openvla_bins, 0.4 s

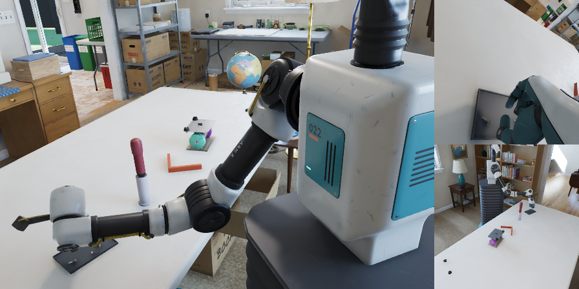R -384 270 944, 3 89 44, -46 -38 80, 4, tips 18 33 106, 18 61 108, 6 43 74, -10 40 66, -21 39 59. Base. Camera 682, -4 -90 -43

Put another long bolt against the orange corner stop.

130 132 121 128 131 129 10 128 128 128 128 128 128 128 128 128 128 128 128 128 128 128 128 128 128
